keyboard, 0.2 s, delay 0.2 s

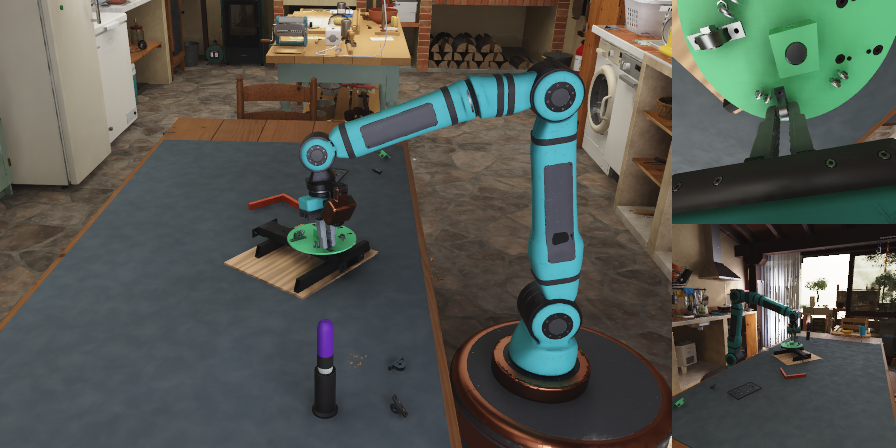R -13 743 1468, 11 98 -14, 83 -1 55, 12. Base. Camera 846, 0 43 90, 100 -1 0

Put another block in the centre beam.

> z15
